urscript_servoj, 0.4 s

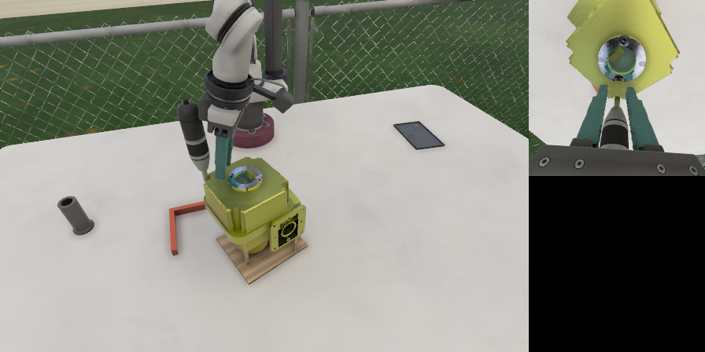R joints 9 34 73 -39 92 79, 438 -116 226, -11 -17 -98, 92 -39 -3, 26. Camera 866 -125 561, -74 15 -65, 22 97 -4
servoj([0.1567, 0.5997, 1.2802, -0.6798, 1.6056, 1.3866])
rq_move(171)

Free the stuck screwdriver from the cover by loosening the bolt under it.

servoj([0.1631, 0.6082, 1.3009, -0.6536, 1.5663, 1.3888])
